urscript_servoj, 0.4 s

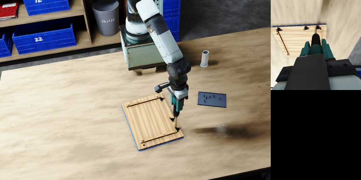R joints 10 46 26 94 -26 45 -78, 521 36 181, 0 0 -100, 97 25 0, 36. Camera 1352 -247 1173, -70 9 -71, 18 98 -6
servoj([0.1828, 0.8104, 0.4513, 1.6448, -0.4529, 0.7891, -1.3590])
rq_move(158)

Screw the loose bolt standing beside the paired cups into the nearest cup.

servoj([0.1813, 0.8145, 0.4492, 1.6453, -0.4552, 0.7845, -1.3573])
rq_move(255)
